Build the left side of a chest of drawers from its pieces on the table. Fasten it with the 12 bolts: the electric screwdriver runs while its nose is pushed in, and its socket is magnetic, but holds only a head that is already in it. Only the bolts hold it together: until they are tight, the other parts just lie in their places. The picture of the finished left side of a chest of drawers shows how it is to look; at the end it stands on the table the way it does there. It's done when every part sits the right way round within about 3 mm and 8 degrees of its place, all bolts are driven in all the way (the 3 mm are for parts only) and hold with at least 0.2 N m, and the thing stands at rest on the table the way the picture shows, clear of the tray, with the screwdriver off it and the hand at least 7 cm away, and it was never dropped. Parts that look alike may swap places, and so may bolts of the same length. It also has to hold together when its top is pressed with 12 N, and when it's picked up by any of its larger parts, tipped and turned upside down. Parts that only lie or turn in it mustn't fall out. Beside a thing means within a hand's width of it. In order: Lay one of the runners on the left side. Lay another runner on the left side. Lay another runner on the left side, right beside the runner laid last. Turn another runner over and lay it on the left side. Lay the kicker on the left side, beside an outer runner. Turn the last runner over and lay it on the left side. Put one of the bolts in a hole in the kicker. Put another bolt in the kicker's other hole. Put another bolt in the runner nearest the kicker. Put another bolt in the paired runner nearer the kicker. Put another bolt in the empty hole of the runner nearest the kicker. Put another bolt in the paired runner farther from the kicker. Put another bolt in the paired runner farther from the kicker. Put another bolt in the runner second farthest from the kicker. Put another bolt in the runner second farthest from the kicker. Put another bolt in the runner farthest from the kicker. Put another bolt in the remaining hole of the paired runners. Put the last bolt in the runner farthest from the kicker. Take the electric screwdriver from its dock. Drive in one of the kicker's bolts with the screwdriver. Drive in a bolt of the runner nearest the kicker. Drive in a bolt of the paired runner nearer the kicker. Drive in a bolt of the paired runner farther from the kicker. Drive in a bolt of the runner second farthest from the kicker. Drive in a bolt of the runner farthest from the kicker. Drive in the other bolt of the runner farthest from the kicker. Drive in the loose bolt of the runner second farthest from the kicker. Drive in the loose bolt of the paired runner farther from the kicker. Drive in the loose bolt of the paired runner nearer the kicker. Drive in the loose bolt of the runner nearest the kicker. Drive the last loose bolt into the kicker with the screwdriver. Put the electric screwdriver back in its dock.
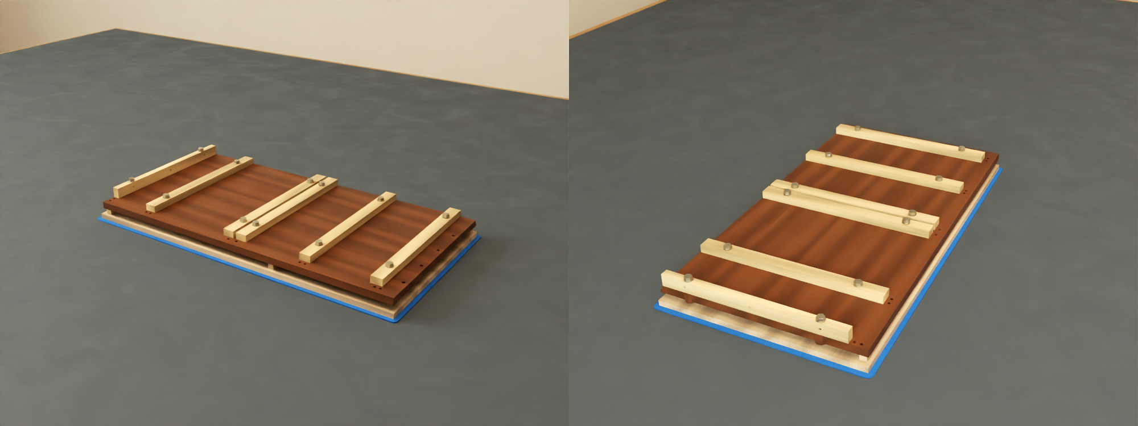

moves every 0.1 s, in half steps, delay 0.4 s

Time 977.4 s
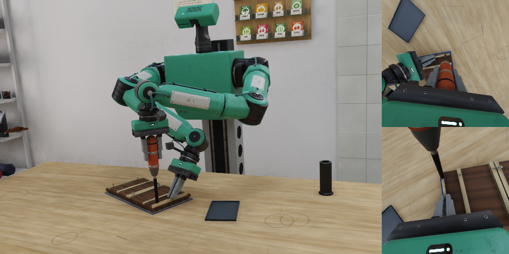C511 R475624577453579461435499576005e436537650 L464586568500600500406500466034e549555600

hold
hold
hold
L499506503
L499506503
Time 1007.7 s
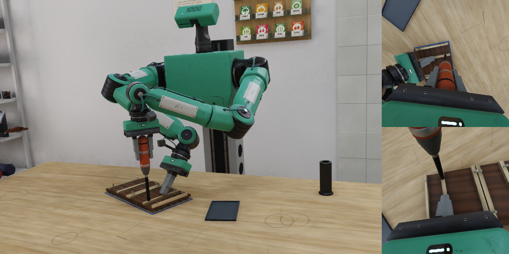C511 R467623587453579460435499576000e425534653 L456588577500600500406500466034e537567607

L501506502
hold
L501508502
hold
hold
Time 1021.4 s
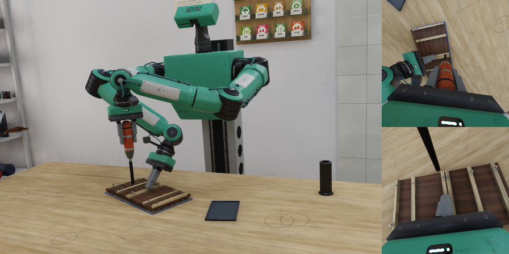C511 R452623604453579460435499576000e408528660 L441577593500600501406500466034e529550605

hold
hold
hold
hold
hold
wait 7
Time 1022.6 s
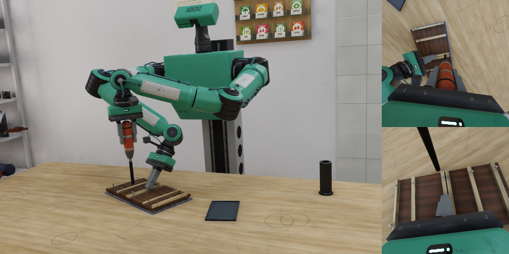C511 R452623604453579460435499576000e408528660 L441577593500600501406500466034e529550605

hold
hold
hold
hold
hold
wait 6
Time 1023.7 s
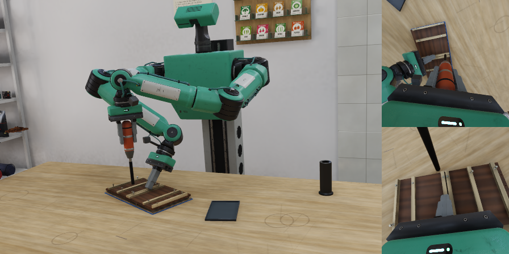C511 R452623604453579460435499576000e408528660 L441577593500600501406500466034e529550605

hold
hold
hold
hold
hold
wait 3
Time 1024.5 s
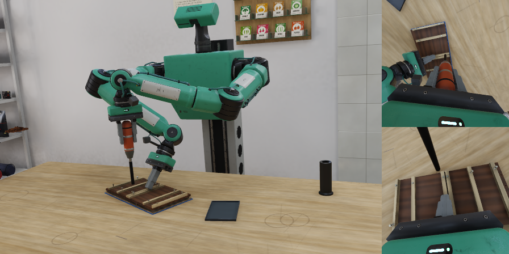C511 R452623604453579460435499576000e408528660 L441577593500600501406500466034e529550605

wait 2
L500506504e503492496
L497518508e506486495
L498524510e507486497
L498526510e507488497
L501522506
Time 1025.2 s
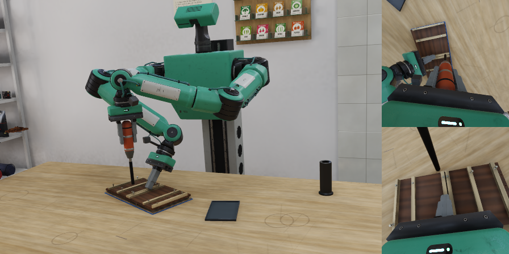C511 R452623604453579460435499576000e408528660 L441577593500600501406500466034e529550605

L502512504
L501502502
L503502501
hold
L502502499
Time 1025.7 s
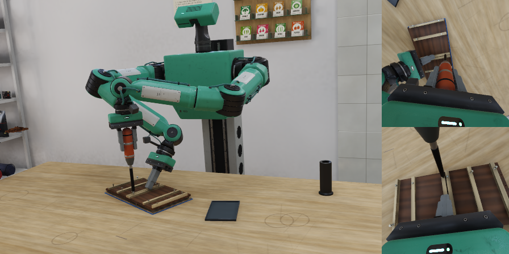C511 R452623604453579460435499576000e409528660 L441584595500600501406500466034e531548604

hold
L502502499
hold
hold
hold
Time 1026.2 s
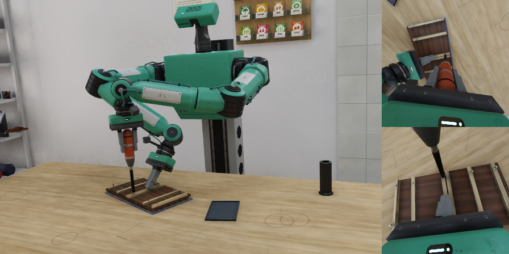C511 R452623604453579460435499576000e408528660 L441585595499600501406500466034e532548604

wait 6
L502504499
L502506499
hold
L501506502
hold
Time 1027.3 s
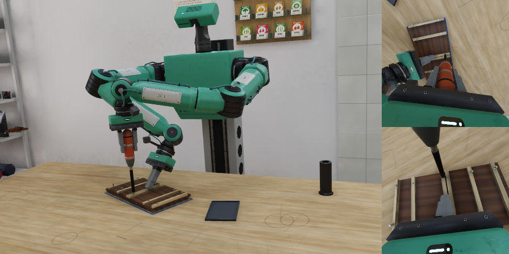C511 R452623604453579460435499576000e408528660 L441585594499600502406500466034e532548604

hold
L502506499
hold
L502506499
hold
L502508499
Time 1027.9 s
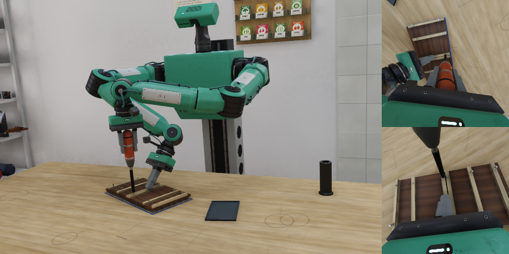C511 R452623604453579460435500576000e408528660 L441585594500600502406500466034e532549604

hold
hold
hold
hold
hold
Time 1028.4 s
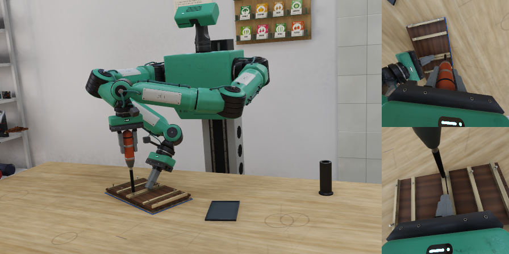C511 R452623604453579460435500576000e408528660 L441586594499600502406500466034e532549604

L501506502
hold
hold
L501506502
hold
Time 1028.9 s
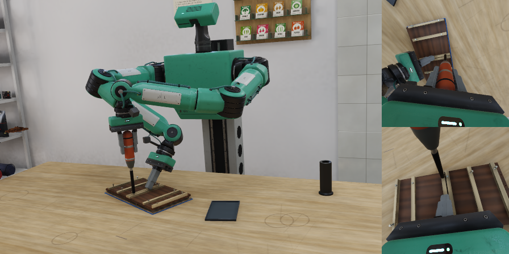C511 R452623604453579460435499576000e408528660 L441586594500600501406500466034e532549604

L501508502
hold
hold
hold
hold
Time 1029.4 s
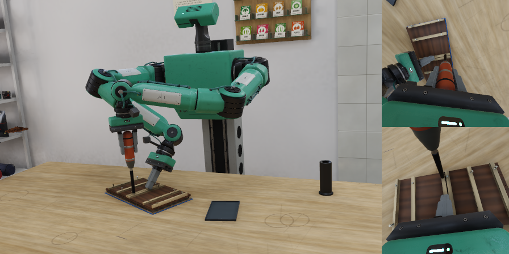C511 R452623604453579460435499576000e408528660 L441586594500600501406500466034e532549604

hold
L501508502
hold
hold
hold
